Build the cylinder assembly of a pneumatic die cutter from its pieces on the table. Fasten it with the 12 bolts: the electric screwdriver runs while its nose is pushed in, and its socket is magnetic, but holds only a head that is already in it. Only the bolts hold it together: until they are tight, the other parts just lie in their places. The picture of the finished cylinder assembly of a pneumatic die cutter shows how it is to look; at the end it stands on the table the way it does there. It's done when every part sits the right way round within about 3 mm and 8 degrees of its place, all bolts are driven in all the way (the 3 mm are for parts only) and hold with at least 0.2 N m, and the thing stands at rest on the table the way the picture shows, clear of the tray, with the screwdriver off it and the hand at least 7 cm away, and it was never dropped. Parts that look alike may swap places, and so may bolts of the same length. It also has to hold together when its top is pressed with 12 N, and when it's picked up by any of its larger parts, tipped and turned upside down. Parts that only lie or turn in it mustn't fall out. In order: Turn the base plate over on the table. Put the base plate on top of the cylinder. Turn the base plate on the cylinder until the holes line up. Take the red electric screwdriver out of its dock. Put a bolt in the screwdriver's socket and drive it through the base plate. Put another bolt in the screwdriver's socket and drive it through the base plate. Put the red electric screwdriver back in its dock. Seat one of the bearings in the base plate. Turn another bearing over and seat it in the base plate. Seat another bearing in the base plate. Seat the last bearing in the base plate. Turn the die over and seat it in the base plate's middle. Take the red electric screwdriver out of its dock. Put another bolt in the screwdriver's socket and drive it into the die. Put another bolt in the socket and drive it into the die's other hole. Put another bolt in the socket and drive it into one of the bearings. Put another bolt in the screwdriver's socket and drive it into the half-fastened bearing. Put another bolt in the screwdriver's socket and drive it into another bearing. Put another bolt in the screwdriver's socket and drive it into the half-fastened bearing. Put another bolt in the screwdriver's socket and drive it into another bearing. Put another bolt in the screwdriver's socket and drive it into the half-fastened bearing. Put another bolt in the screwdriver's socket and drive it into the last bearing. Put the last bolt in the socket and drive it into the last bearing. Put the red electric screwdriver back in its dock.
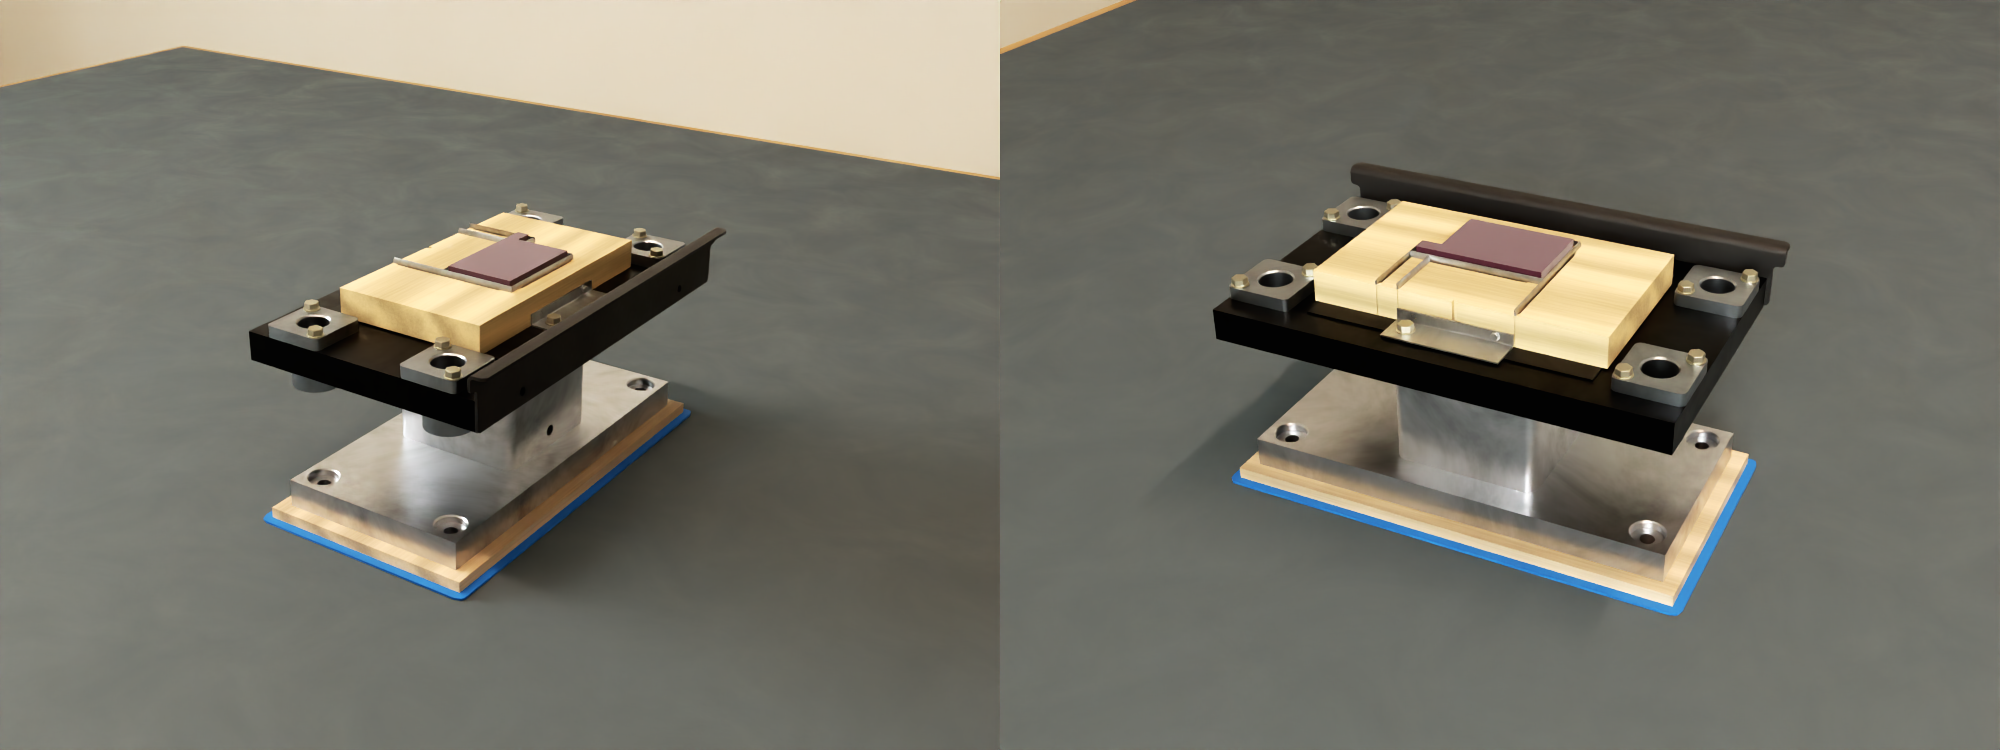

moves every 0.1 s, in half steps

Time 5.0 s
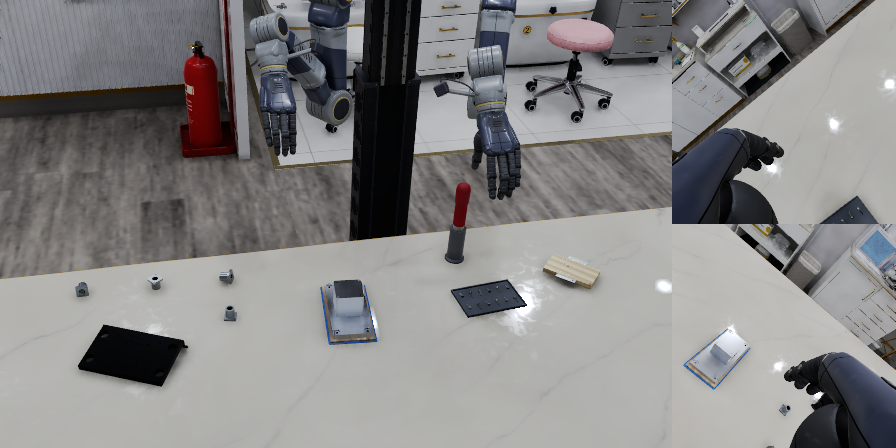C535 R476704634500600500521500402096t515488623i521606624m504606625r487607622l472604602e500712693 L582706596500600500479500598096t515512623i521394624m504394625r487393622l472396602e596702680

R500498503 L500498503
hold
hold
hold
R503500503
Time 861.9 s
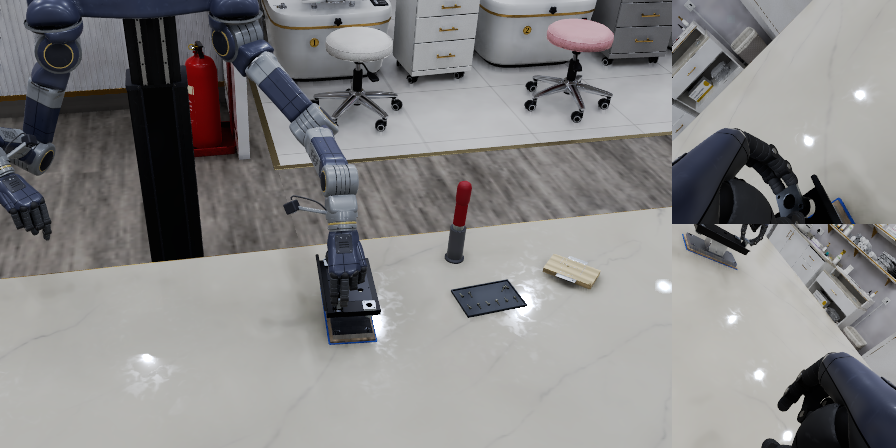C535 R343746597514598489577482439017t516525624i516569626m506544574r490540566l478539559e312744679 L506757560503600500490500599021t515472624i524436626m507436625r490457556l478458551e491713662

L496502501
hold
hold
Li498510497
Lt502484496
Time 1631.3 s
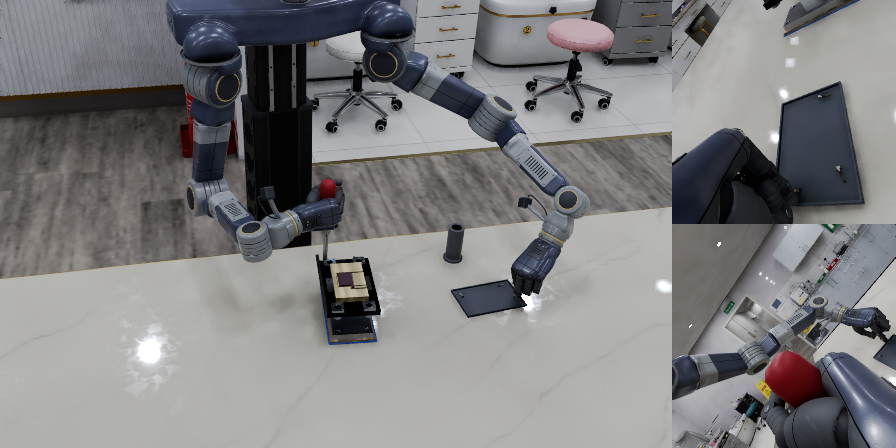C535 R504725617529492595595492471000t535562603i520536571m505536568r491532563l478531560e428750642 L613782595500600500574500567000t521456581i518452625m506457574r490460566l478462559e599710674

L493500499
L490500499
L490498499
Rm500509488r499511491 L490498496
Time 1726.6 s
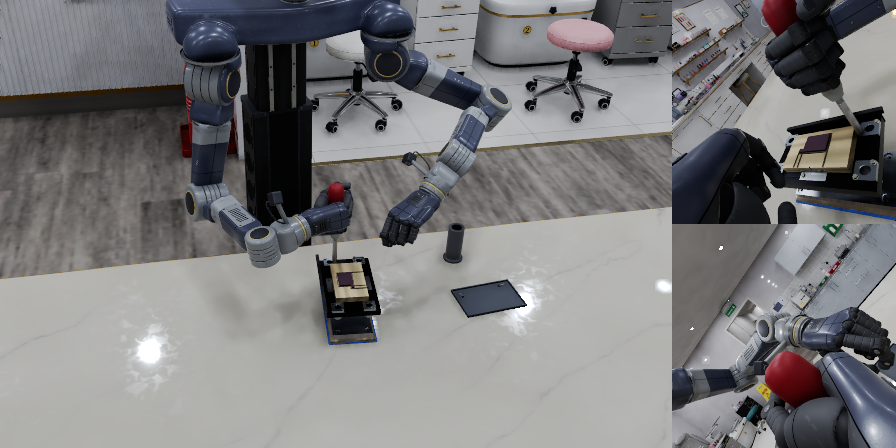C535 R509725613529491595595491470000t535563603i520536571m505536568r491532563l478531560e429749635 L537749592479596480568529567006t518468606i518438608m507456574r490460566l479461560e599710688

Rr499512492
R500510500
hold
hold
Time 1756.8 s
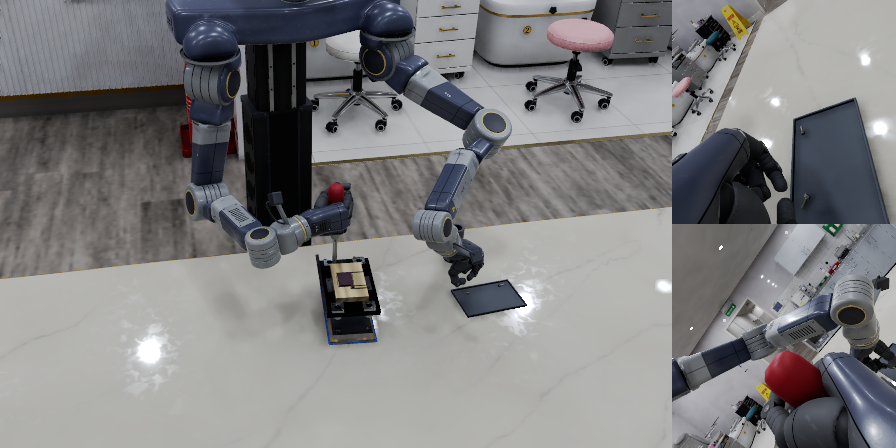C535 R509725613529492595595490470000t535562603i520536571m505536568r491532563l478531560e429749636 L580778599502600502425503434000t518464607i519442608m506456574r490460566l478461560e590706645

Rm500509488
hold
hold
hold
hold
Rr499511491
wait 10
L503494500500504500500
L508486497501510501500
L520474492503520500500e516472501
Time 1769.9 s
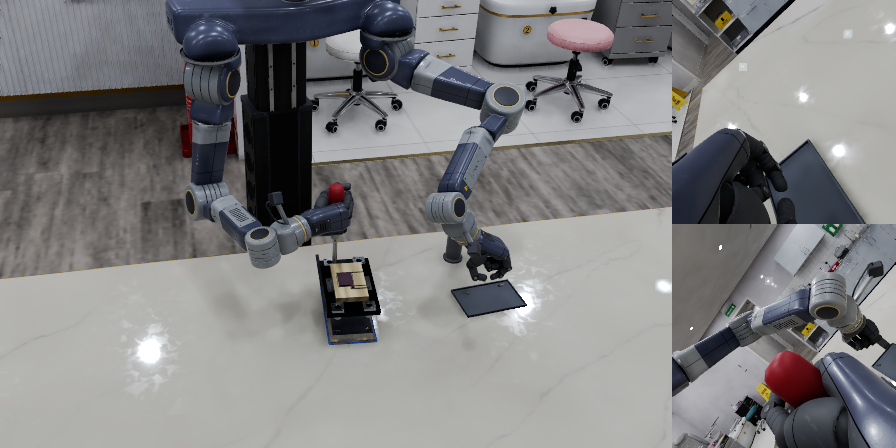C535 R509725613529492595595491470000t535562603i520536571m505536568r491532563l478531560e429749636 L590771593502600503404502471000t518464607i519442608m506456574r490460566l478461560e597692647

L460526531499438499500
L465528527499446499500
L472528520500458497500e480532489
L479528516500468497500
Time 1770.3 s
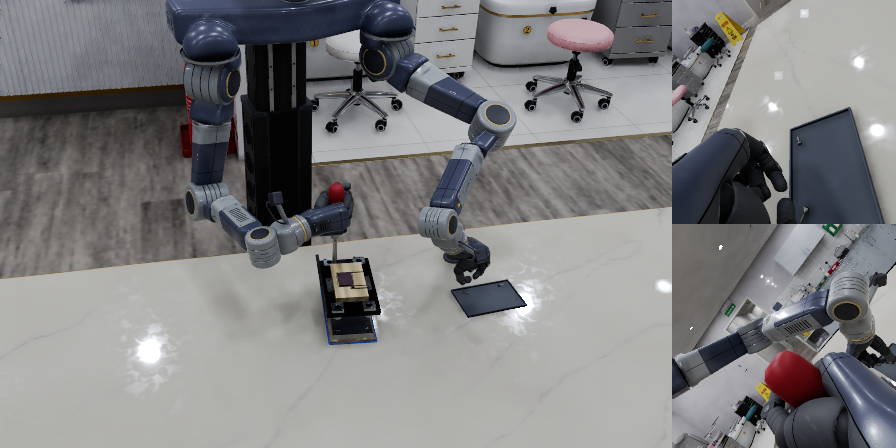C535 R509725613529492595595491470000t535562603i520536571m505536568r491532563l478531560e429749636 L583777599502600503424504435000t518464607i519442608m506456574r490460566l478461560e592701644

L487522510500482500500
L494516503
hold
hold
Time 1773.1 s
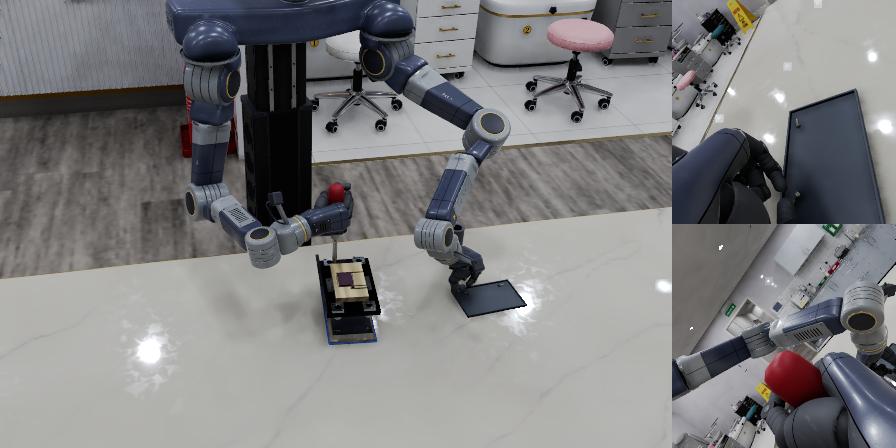C535 R509725613529492595595491470000t535562603i520536571m505536568r491532563l478531560e429749636 L581784600502600502427503432000t518464607i519442608m506456574r490460566l478461560e590705643

L497510500500504500500
L497510500
L497510500
L497508500500502500500
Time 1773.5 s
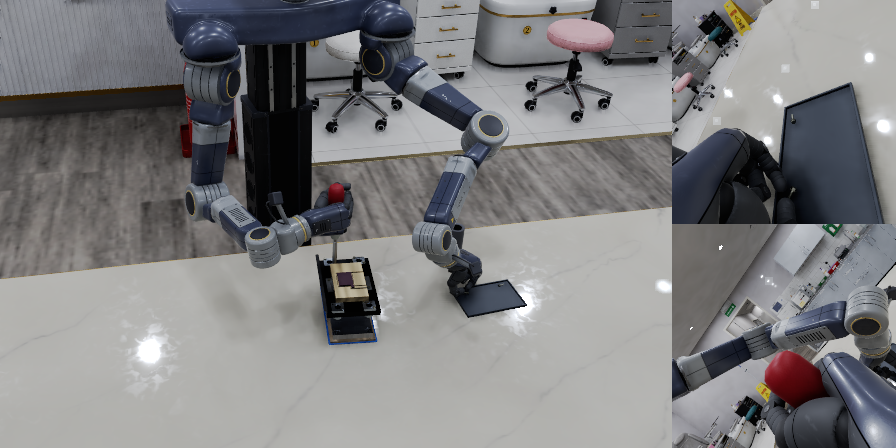C535 R509725613529492595595491470000t535562603i520536571m505536568r491532563l478531560e429749636 L580786600502600502426503433000t518464607i519442608m506456574r490460566l478461560e589706643

L497506500
L499504499
L500504500
L499506501
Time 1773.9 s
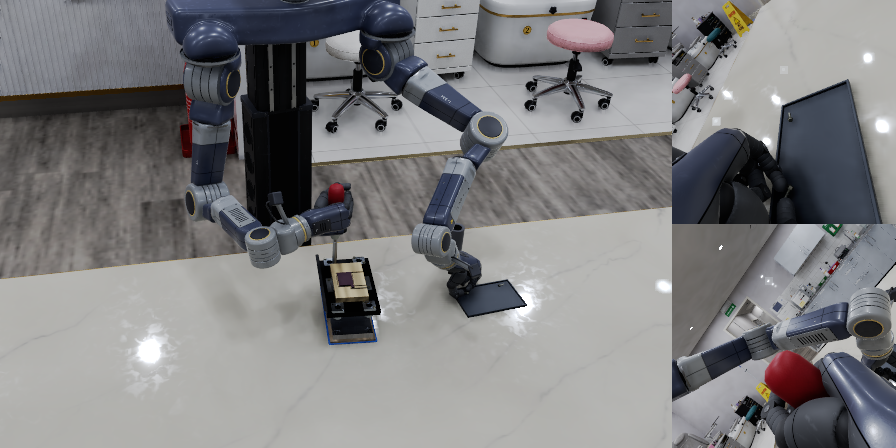C535 R509725613529492595595491470000t535562603i520536571m505536568r491532563l478531560e429749636 L580787599503600502426503433000t518464607i519442608m506456574r490460566l478461560e588706643

Ri502510484r498511491 L499508501
L500500500
hold
L499500501
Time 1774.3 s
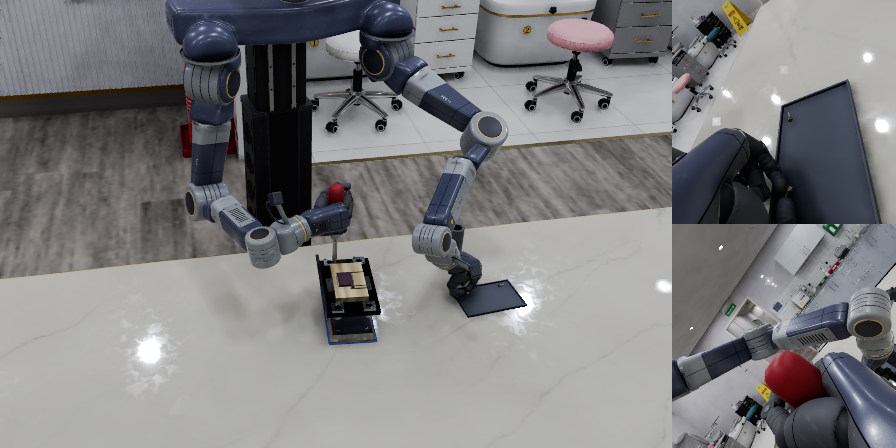C535 R509725613529492595595491470000t535562603i519536571m505536568r491532563l478531560e429749635 L580787599502600502426503433000t517464606i519442608m506456574r490460566l478461560e588707643

R499510499
hold
hold
hold
hold
hold
Rr499512492
Rm500508487
Rl500511488 Lt500501500
hold
hold
hold
hold
Ri503510484m500509488
Rr498511491
hold
Lt499501501
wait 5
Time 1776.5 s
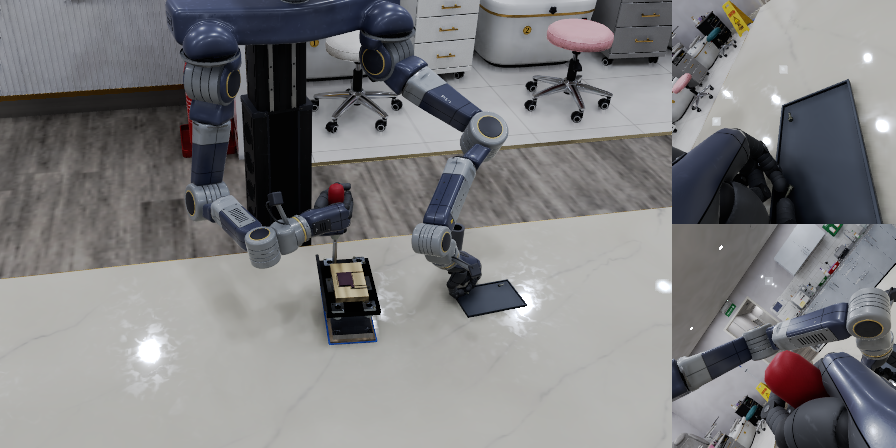C535 R509725613529492595595491470000t535562603i520536571m506536568r491532563l478531560e429749636 L580787600502600502426503433000t517464607i519442608m506456574r490460566l478461560e589707643

Rm499509488 Lt500501500
Rl499510488 L499502499
L500506497
L501506496t500496500i500505500
L500506497
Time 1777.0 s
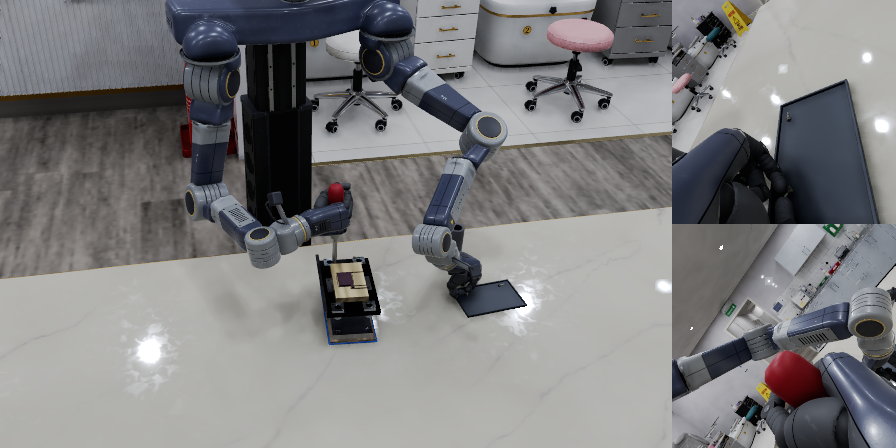C535 R509725613529492595595490470000t535562603i520536571m505536568r491532563l478531560e429749635 L580787599502600502426503433000t517462606i519445608m506457574r490460566l478461560e588707642

Li501505500
Lt501497501i501504500
Lt501502501i500501500
Lt501499499i500502499m500500499r500500499l501500499
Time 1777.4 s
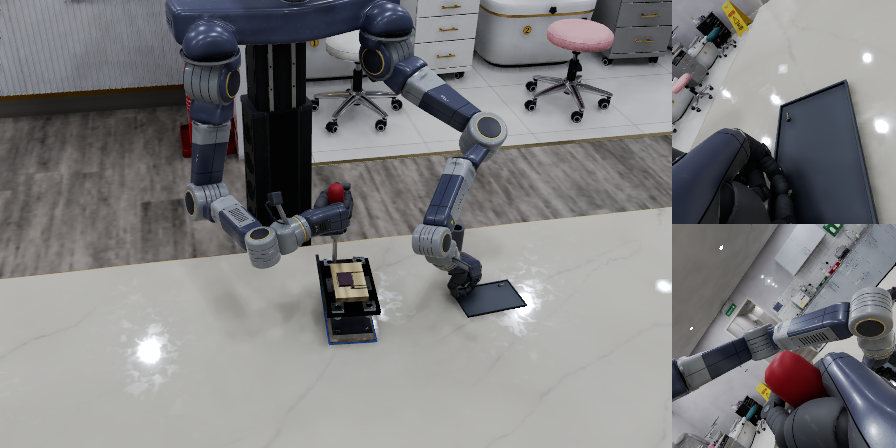C535 R509725613529492595595490470000t535562603i520536571m505536568r491532563l478531560e429749635 L580787599502600502426503433000t517461606i519447608m506457574r490460566l478461560e588707642

Rr499512492 Lt501497497i500504497m500500497r500500497l501500497
Lt501496497
Lt501495498i501505498m500500497r500500497l501500497
L499502501t500498500i500503499m500500497r500500497l501500498
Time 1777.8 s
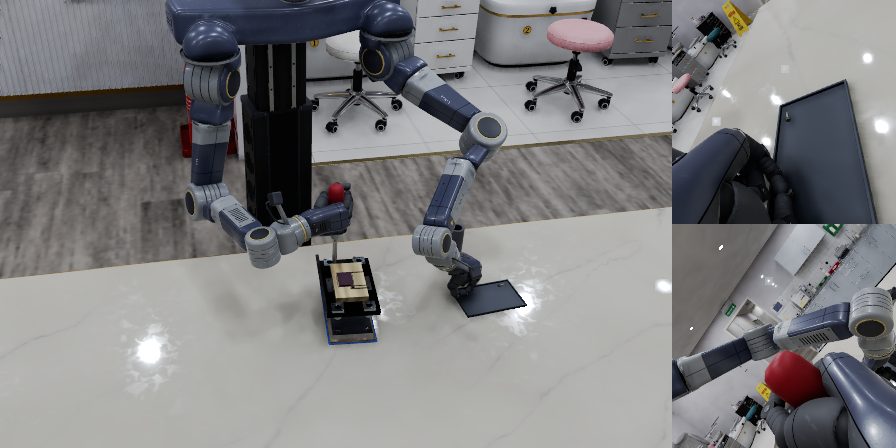C535 R509725613529492595595490470000t535562603i520536571m505536568r491533563l478531560e429749635 L581788599503600502426504433000t517460605i519448607m506456571r490460562l479461556e588707642

L499500501m500500497l500500498
Rm500509488 L499496501m500500497r500499498l500499498
L499492501m500500497
L499488499t501497499r500499499l500499499
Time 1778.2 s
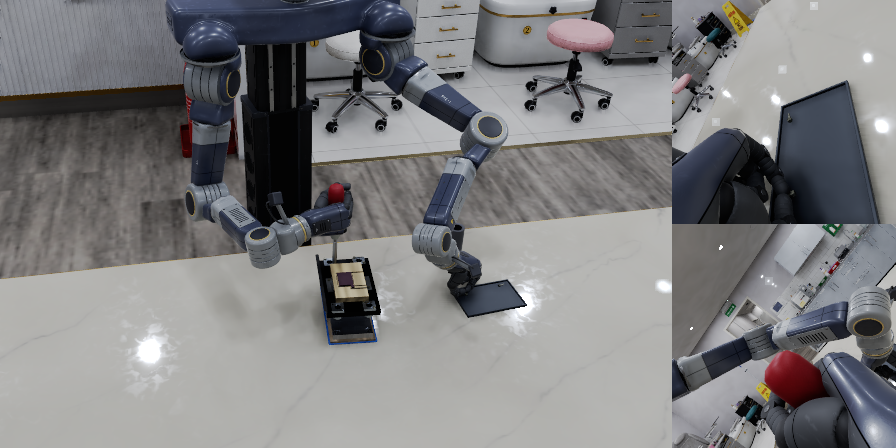C535 R509725613529492595595491470000t535562603i520536571m506536568r491533563l478531560e429749635 L580787599502600502426503433000t517460606i519448608m506456567r490459560l479460554e588707643

L499486499r500499499
L499486501
L500490503i501504498
Rm500509489 L500494500t501496498m500499499r500499499l500499499
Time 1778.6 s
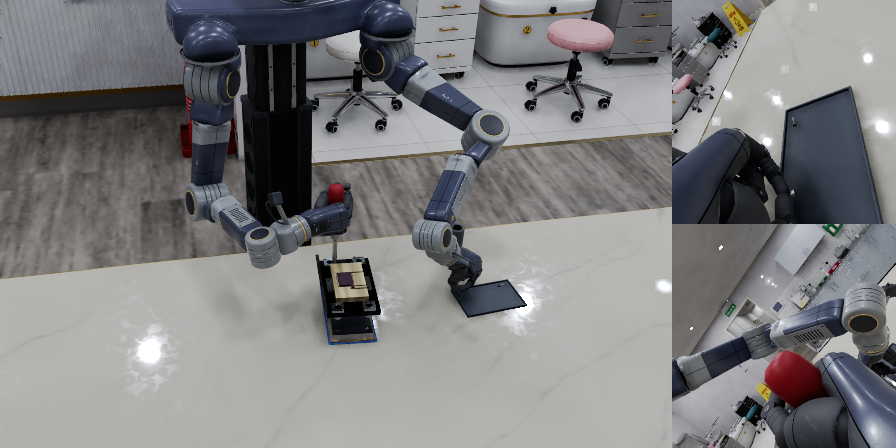C535 R509725613529492595595490470000t535562603i520536571m506536568r491533563l478531560e429749636 L580784599502600502426503433000t518460606i519448608m506456566r490459559l478460554e589706643

Rr499511491 Lt500495498i501505497m500499498r500499498
Rl500511488 Ll500499498
Rl500510488 L499500501m500500498r500499498
Rr498511491
L499496501
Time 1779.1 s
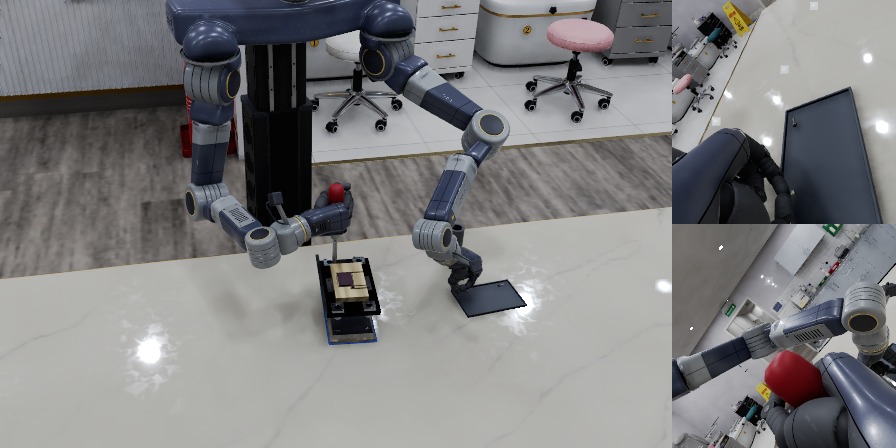C535 R509725613529492595595490470000t535562603i520536571m506536568r491532563l478531560e429749636 L580784599502600502426503433000t517460606i519448608m506455564r490457557l478458551e589705643

R499508499 L497488500
R499504499 L494478497494504503500m500499499
R499498499 L489472494487510507500
R500488500 L482470490479518513500e528480531
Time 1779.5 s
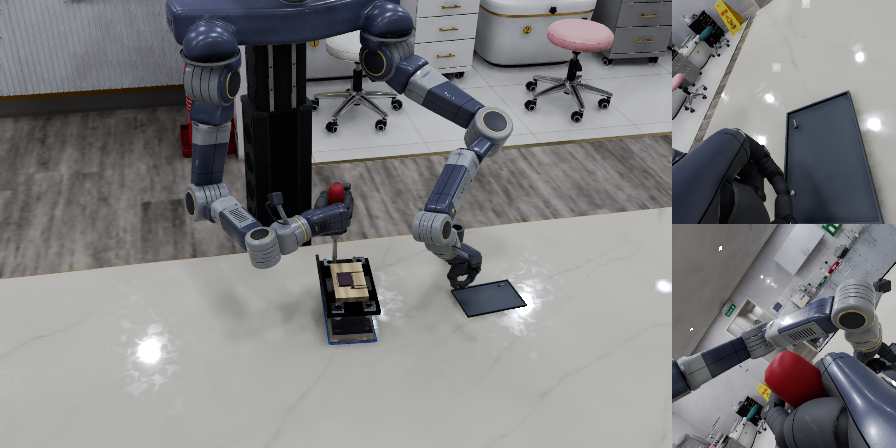C535 R509725612529491595595491470000t535562603i520536571m506536568r491532563l478531560e429749635 L579780598500600498423499436000t517460606i519448608m506455563r490457557l478458551e592704645

R500478500 L473472484472524520500
R503470494506502500500 L469476480465530524500
R507468484508504500500 L468480476460534525500
R517474469513506501500m499509488 L466486474459536527500e527500569
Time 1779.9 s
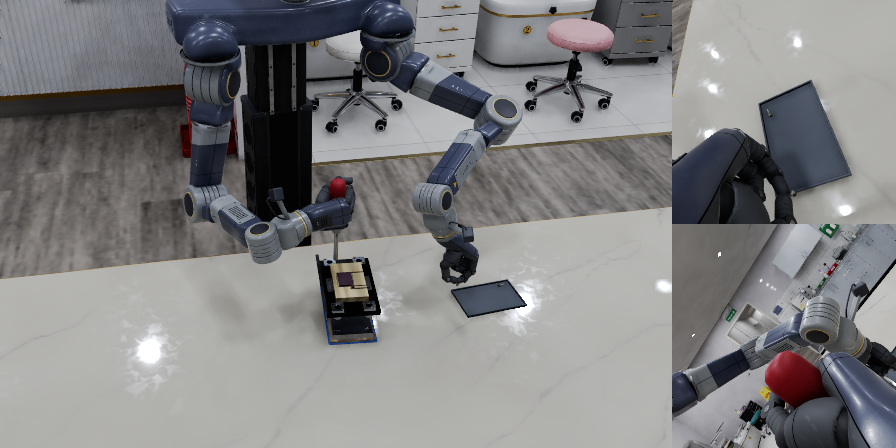C535 R510719610530487594595493469000t535562603i520536571m506536568r491532563l478531560e428748633 L572775593481595475414471458000t517460606i519448608m506455562r490457557l478458551e598702657

R530482445517510503500 L465488476460536528500
R540486427523514503500 L465488476459536530500
R545490418524518504500 L462486473456538530500e505516582
R547492417525518506500m500509488 L460486472455538531500
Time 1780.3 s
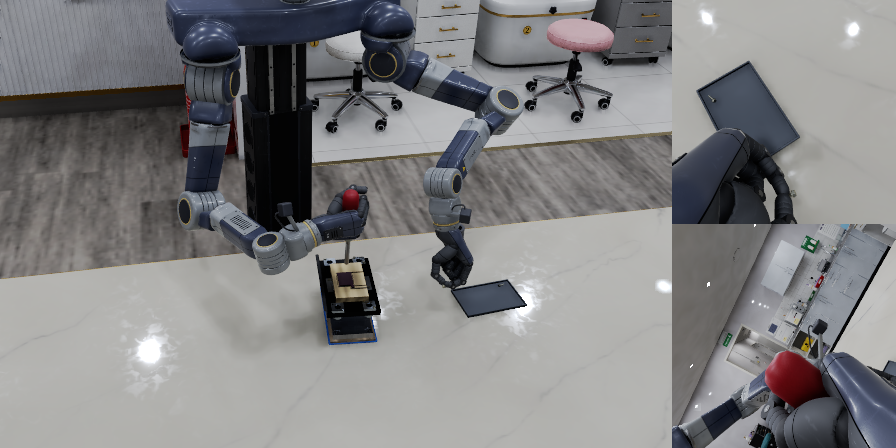C535 R519716595539473588591501460000t535562603i520536571m505536568r490532563l478531560e428746621 L563771586452577458417445495000t517460606i519448608m506455562r490457557l478458551e602704673

R550494417527518504500 L460488472456536530500e497518559
R551494415527518504500 L462490470458536528500
R551490412527518504500e520478446 L463490469459536527500
R547490417525518506500i502510484 L465490470462532527500
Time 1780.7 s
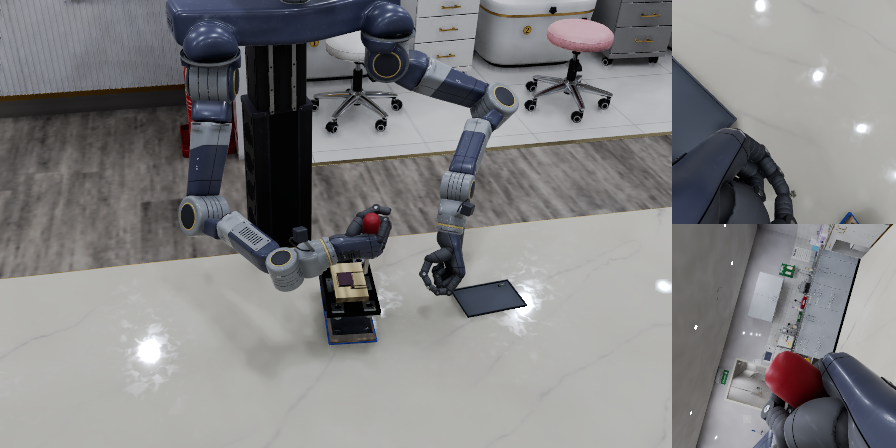C535 R530714575550457575586512450000t535562603i520536571m505536568r490532563l478531560e431742609 L554768579426549455434433536000t517460606i519448608m506455562r490457557l478458551e601706683

R541494425523516506500r499512492 L472492477466526523500
R538494431521516504500 L477492480472522517500e482536504
R540494432524516504500 L484496484479516513500
R541496431524516504500 L489496491486512508500
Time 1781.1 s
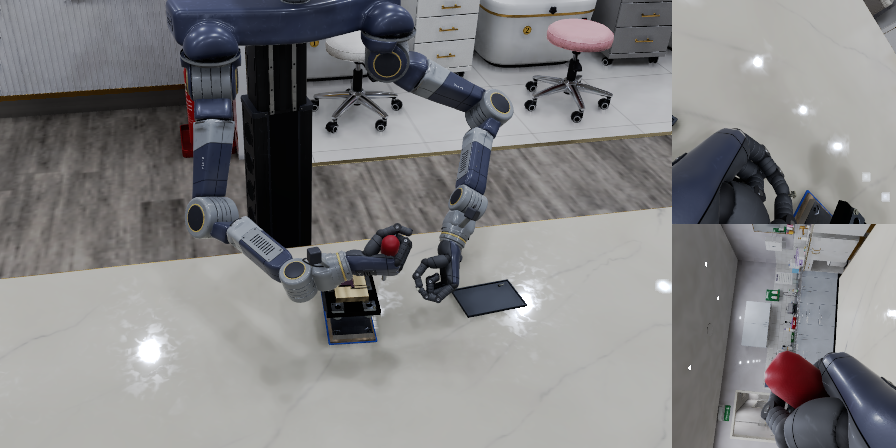C535 R540712558559447561579525444000t535562603i520536571m505536568r491533563l478531560e437737602 L548765574413528460452436559000t517460606i519448608m506455562r490457557l478458551e598713684

R545496424524516504500 L493498499493506504500
R550494417525516506500e543464458
R547490422525516506500m501509488
R540488432523514506500
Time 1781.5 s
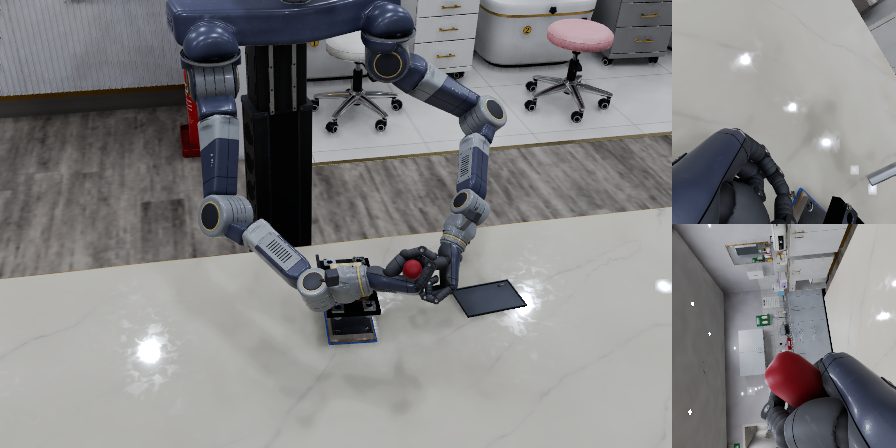C535 R551711540566439543572537442000t535562603i520536571m505536568r491533563l478531560e446731594 L548765574411525462455436562000t517460606i519448608m506455562r490457557l478458551e596716685

R527490451516512504500
R514490469511508503500
R506492486
Lt501495497
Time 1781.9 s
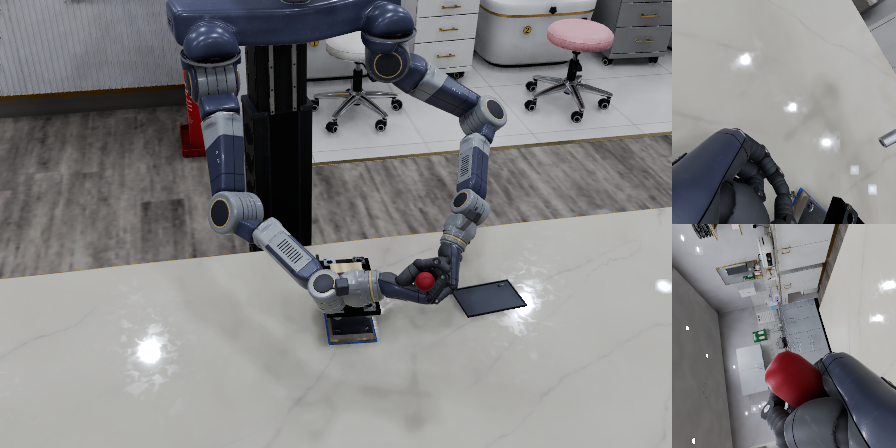C535 R556710532569436534569544442000t535562603i520536571m506536568r491533563l478531560e451727591 L548765574411525461455436562000t517460606i519448608m506455562r490457557l478458551e596716685

hold
R497498503m500509488r499511491
hold
Lt501494497i501506497m500500501
Lt502489493i502510493m500501502
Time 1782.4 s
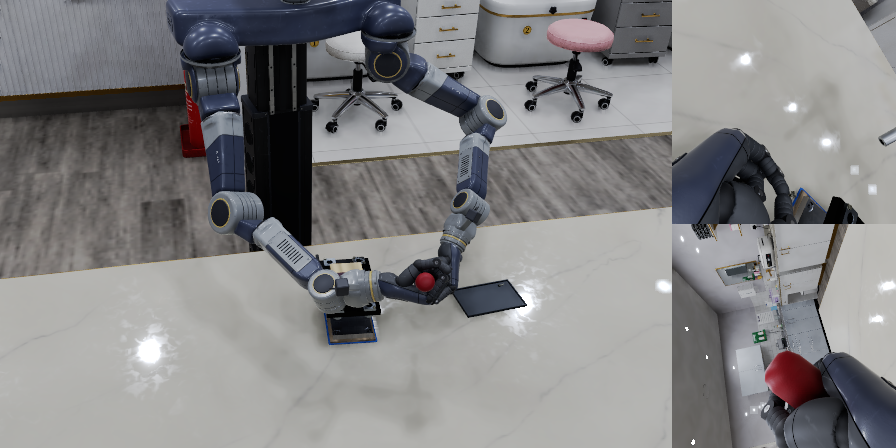C535 R556710532569436533568544442000t535562603i520536571m506536568r491532563l478531560e451727591 L548765574411526462455436562000t517460606i519448608m506455563r490457557l478458551e596716685

Lt503484490i504515490m500501501
Rm499509488 Lt503484489
Lt503483489i503515489
Lm500499499
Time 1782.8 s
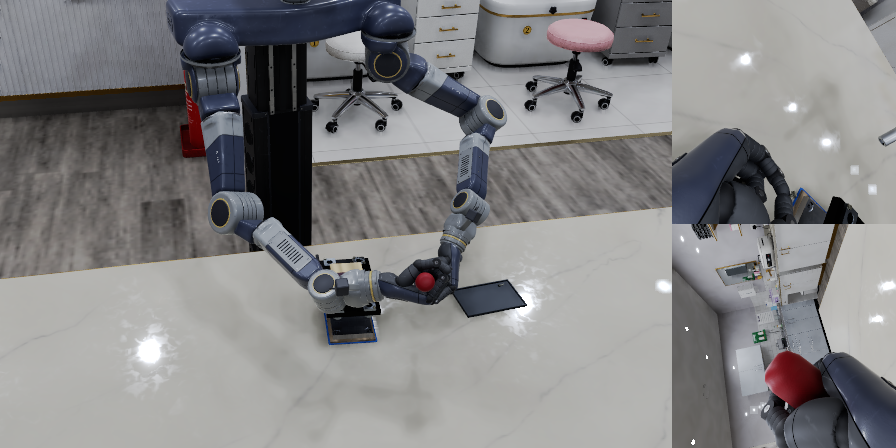C535 R556710532569436533568544442000t535562603i520536571m505536568r491532563l478531560e451727591 L548765574411526462455436562000t517460606i519448608m506456564r490457557l478458551e596716685

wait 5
Rm500508488
hold
hold
hold
hold
Rm501509488
hold
hold
hold
Rl499510489
hold
hold
Rm500508488
hold
hold
hold
hold
Rm499509488l500510488
hold
hold
hold
Rr499512492
hold
hold
Rm500508488
R497498506 L497496500500502503500
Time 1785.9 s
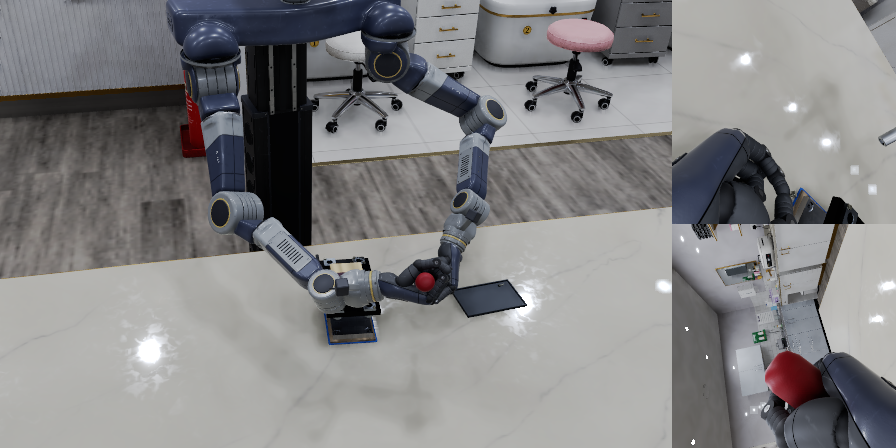C535 R556710532569436533568544442000t535562603i520536571m505536568r491533563l478531560e451727591 L548765574411525462455436563000t517460606i519448608m506455563r490457557l478458551e596716685

R494502511499496499500 L499494499501502507500
R494508520499492493500 L499494496503504511500
R494514528497488489500e527500513 L497494492503506517500
R496524541494486486500m501509488 L497492489504506521500i503515489
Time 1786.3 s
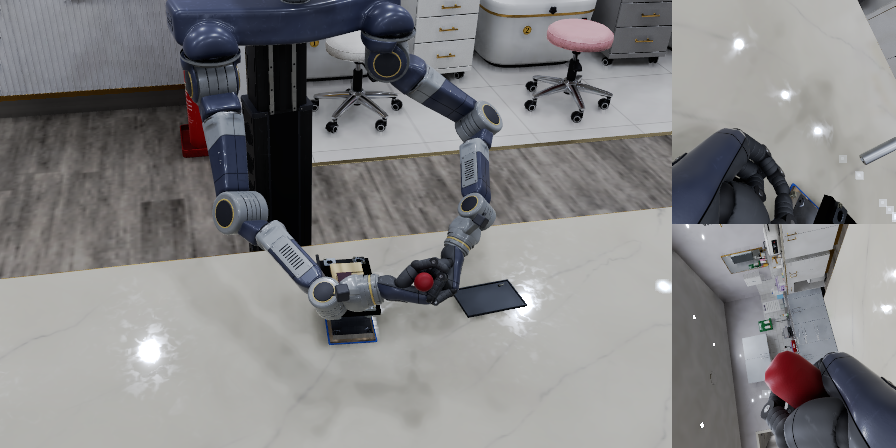C535 R554713537563433539575539446000t535562603i520536571m505536568r491533563l478531560e454728593 L548763572408516465464431563000t517460606i519448608m506455563r490457557l478458551e593719684

R494530551496484484500r498511491 L499488490504506524500
R494526545497486486500 L499488493503506520500t503483488
R494516531497490492500 L496492496501504513500
R497508520499494496500e520496503 L496494499501502507500
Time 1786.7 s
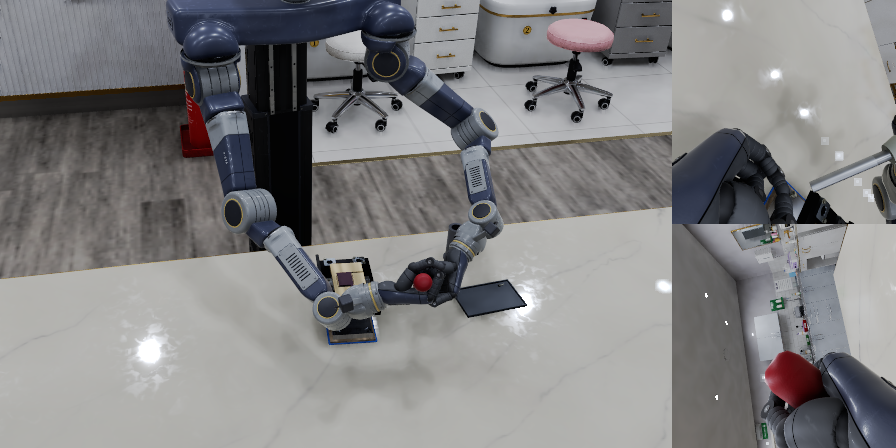C535 R554718545553429545582531452000t535562603i520536571m506536568r490532563l478531560e458728595 L548761571405505469476425562000t517460606i519448608m506455563r490457557l478458551e591723681

R499504513
L497498500
R497496503497500500500
Rm500508488l501510488
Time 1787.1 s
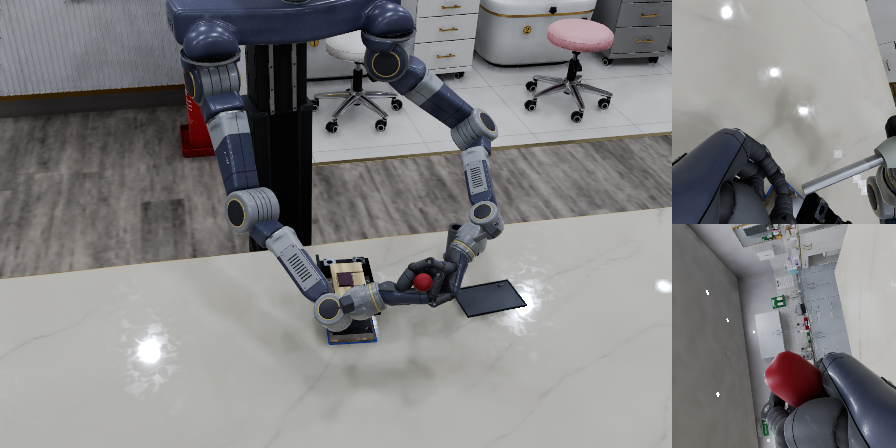C535 R554719546553429546583530452000t535562603i520536571m506536568r490532563l478531560e459728596 L547761570405504469476425562000t517460606i519448608m506455563r490457557l478458551e590723681

hold
hold
Rr499512492l500510488
hold
hold
Rm499509488
hold
hold
hold
Rr499511491
hold
hold
Rm500509488
hold
Rl499510488
hold
hold
Rm501509488
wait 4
Rl500510488
hold
Rm500509488
Li503515490
hold
hold
hold
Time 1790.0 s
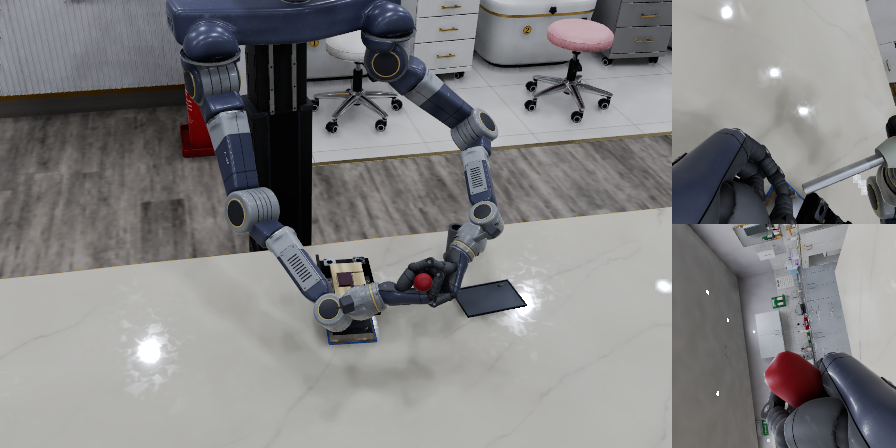C535 R554719546553429546583530452000t535562603i520536571m506536568r491532563l478531560e459728596 L547761570405504469476425562000t517460606i519448608m506455563r490457557l478458551e590723681

Rm499509488 L497496500500504500500
L497496497500508500500
L500494494500512500500
L500492494501514501500
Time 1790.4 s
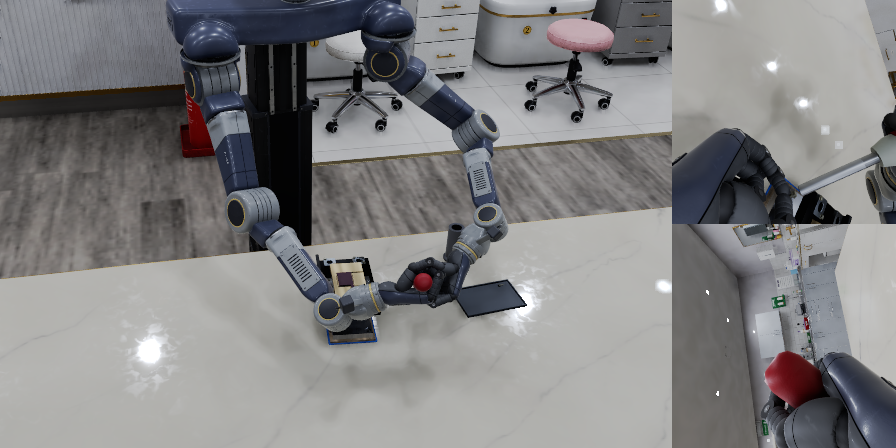C535 R554719546553429546583530452000t535562603i520536571m505536568r491532563l478531560e459728596 L548760570403504476481425563000t517460606i519448608m506455563r490457557l478458551e591722678

L499492496
L496494496500504500500
hold
Ri503509484m500509488 L499496499
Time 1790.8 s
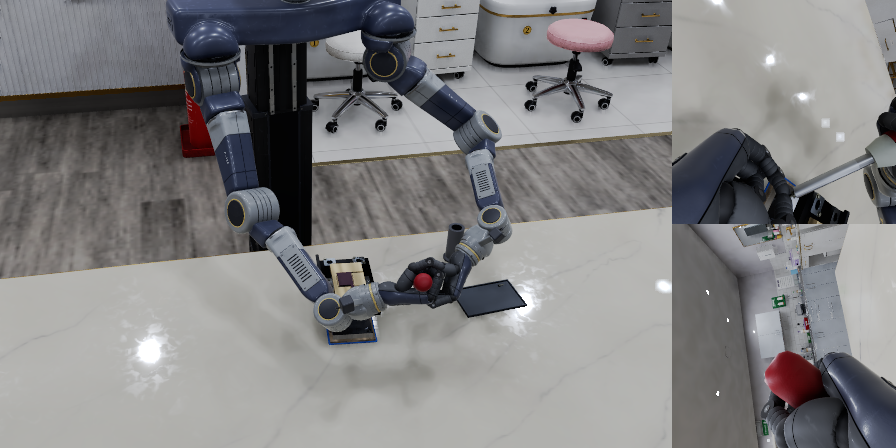C535 R554719546553429546583530452000t535562603i520536571m505536568r491532563l478531560e459728596 L547759569402504479483425563000t517460606i519448608m506455563r490457557l478458551e591721675

L499496499
hold
Rr499512492
hold
Rm501509488
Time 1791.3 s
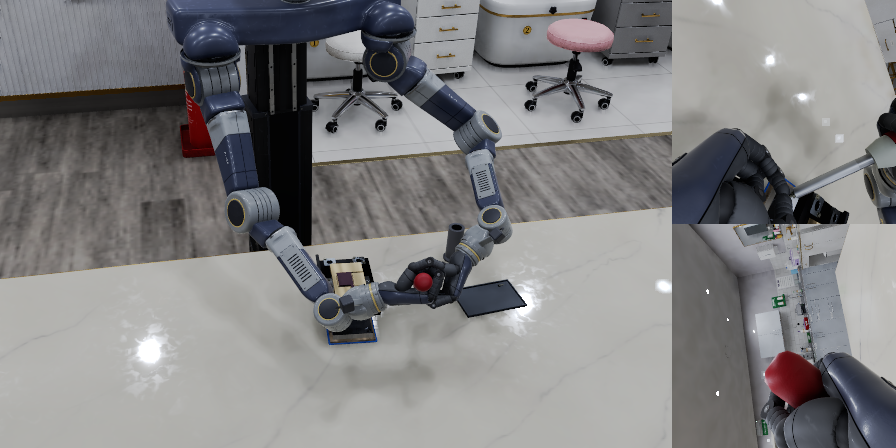C535 R554719546553429547583530452000t535562603i520536571m505536568r491533563l478531560e459728596 L547759568402504479483425563000t517460606i519448608m506455563r490457557l478458551e591721674

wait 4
Ri502509484
hold
Rm500509488l501510488
hold
hold
Rr498511491l500510488 Lt504483487
Ri502510484m499509488
hold
hold
hold
L499498501
L497500503
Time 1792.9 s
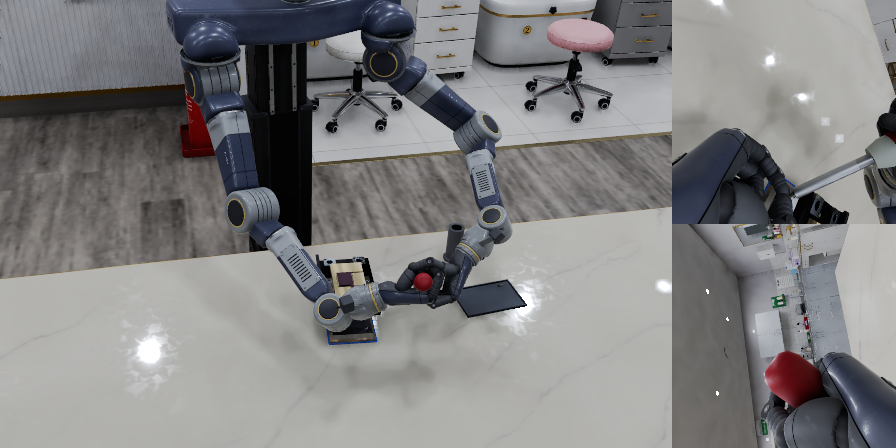C535 R554719546553429547583530452000t535562603i520536571m505536568r490532563l478531560e459728596 L547759568402504479483425563000t517460606i519448608m506455563r490457557l478458551e591721674

L499502504
L497504506500500500500
L497500506i503514490
Rm500509488 L497498503
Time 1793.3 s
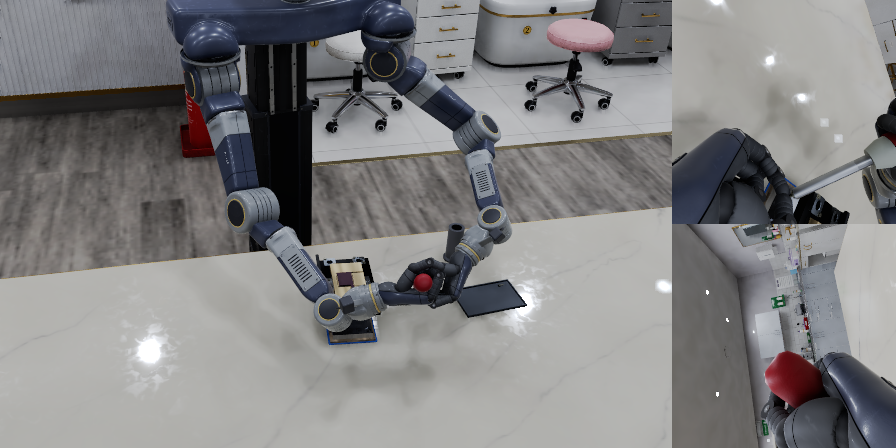C535 R554719546553428546583530452000t535562603i520536571m505536568r490532563l478531560e459728596 L548760569402504478483425563000t517460606i519448608m506455563r490457557l478458551e591722675

Rl499510489 L496496501
Rr499512492 L497494500
hold
Rm501509488
hold
Rr499511491l500510488
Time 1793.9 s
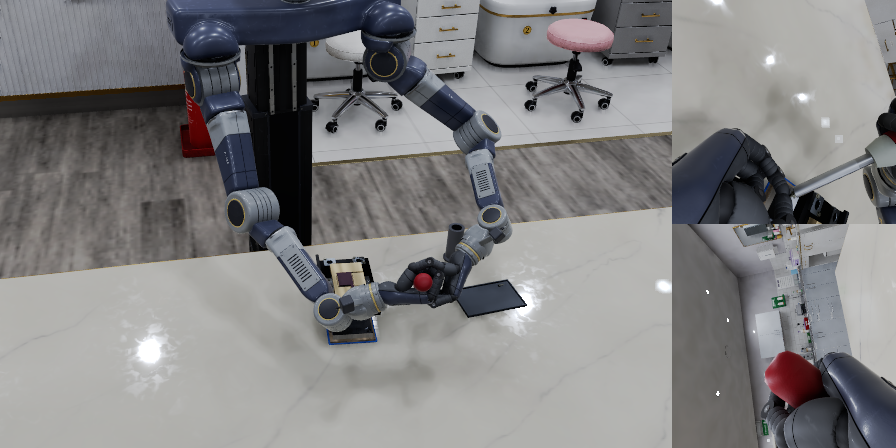C535 R554719546553429546583530452000t535562603i520536571m506536568r491532563l478531560e459728596 L547759569402504478483425563000t517460606i519448608m506455563r490457557l478458551e591721675

hold
hold
hold
hold
Rm500509488
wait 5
Rm499509488
hold
hold
hold
hold
L497498503
L500500503
Rm500509488 L499500501
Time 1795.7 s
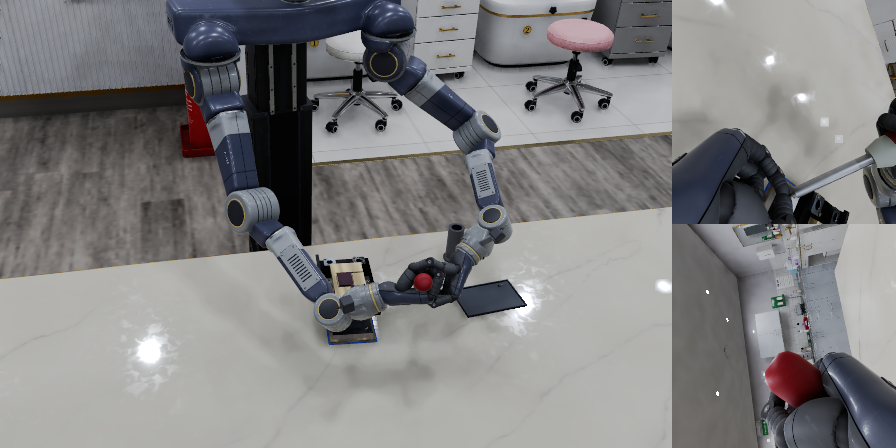C535 R554719546553429546583530452000t535562603i520536571m505536568r491532563l478531560e459728596 L548759569402504478483425563000t517460606i519448608m506455563r490457557l478458551e591722675

L497500500
L497498500
hold
hold
R497496503
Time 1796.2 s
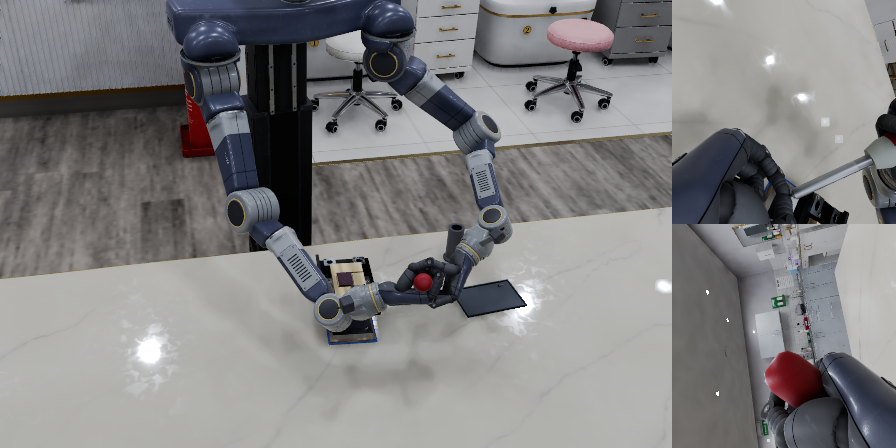C535 R554719546553429546583530452000t535562603i520536571m505536568r491532563l478531560e459728596 L548759569402504478483425563000t517460606i519448608m506455563r490457557l478458551e591722675

Rm501509488 L496500501
hold
hold
L497498503
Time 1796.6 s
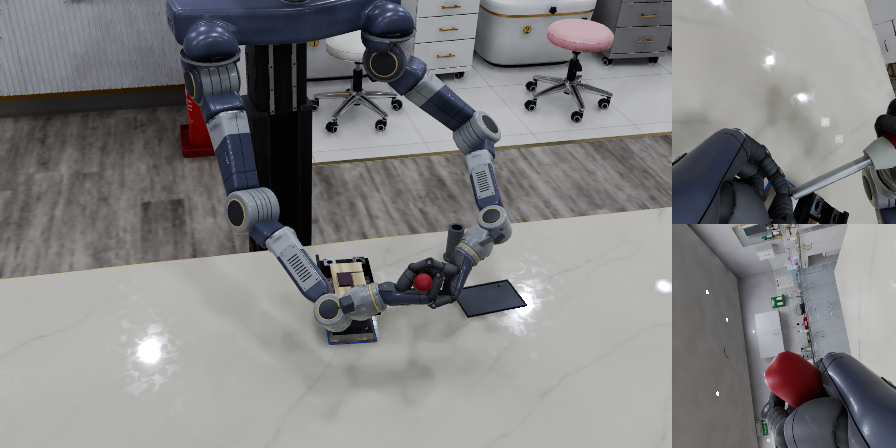C535 R554719546553429546583530452000t535562603i520536571m506536568r491532563l478531560e459728596 L547759569402504478483425563000t517460606i519448608m506455563r490457557l478458551e591722675

L499496501
hold
hold
Rm500509488 Lt504482487
hold
hold
hold
hold
hold
Rm499509488r499512492
hold
hold
hold
hold
Ri502509484
Rm500509488
hold
hold
Rl501510488
hold
Rr499511491
Rm501509488l500510488
hold
hold
hold
hold
hold
Rm500509488
hold
hold
Rr498511492
Rl499510488
Rm499509488
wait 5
Rm500509488
Rr499511491l500510488
hold
hold
hold
Rm501509488
hold
hold
hold
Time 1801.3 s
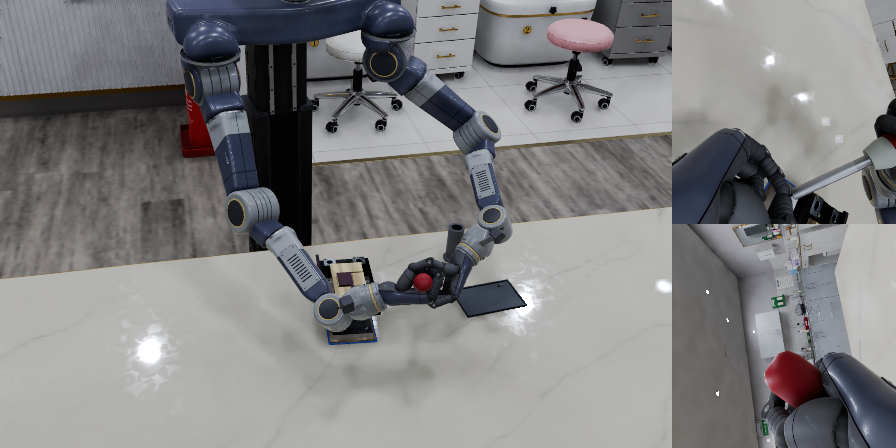C535 R554719546553429546583530452000t535562603i520536571m506536568r491532563l478531560e459728596 L547759568402504478483425563000t517460606i519448608m506455563r490457557l478458551e591721675

Rr499512492 Lt504484488i503513492
Lt502492495i501506496
Lt500501500i500499500
Rm500509488 Lt500502500i500498500
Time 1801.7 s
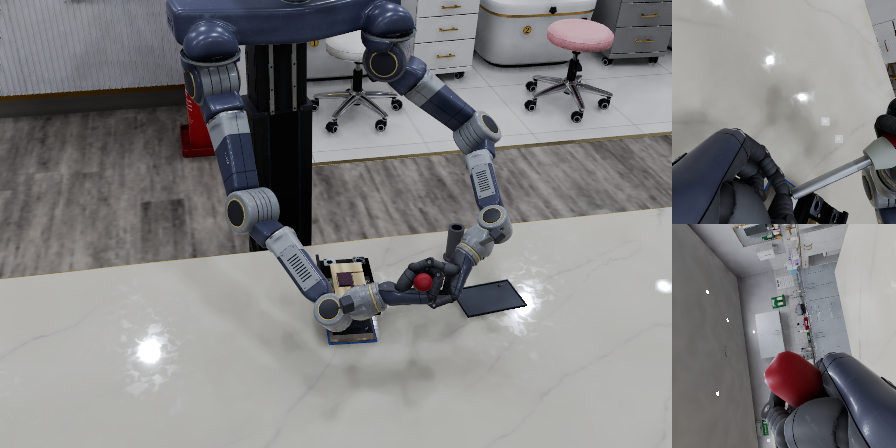C535 R554719546553429546583530452000t535562603i520536571m506536568r491532563l478531560e459728596 L547759568402504478483425563000t517460606i519448608m506455563r490457557l478458551e591721675

Lt500503500i500497500
Lt500505500i500495500m500500501
Lt500507500i499491500m500501505r500502504l500502504
Ri503509484 Lt500505500i499493500m500501506r500501504l500501503
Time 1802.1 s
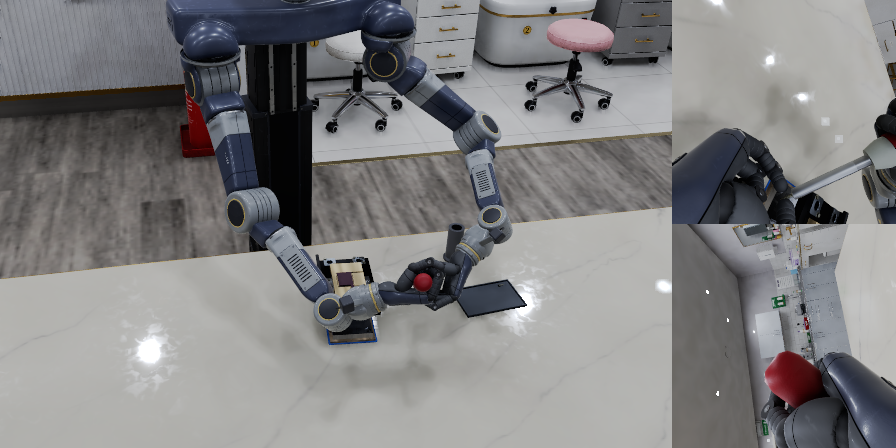C535 R554719546553429546583530452000t535562603i520536571m506536568r491533563l478531560e459728596 L547759568402504478483425563004t517466606i519441608m506455566r490458559l478460553e591721675

Lm500500506r500501503l501502504
Lm500500506r500502504l501501504
Rm499509488 Lm500501505r500502504l501501504
Lm500500502l500500503
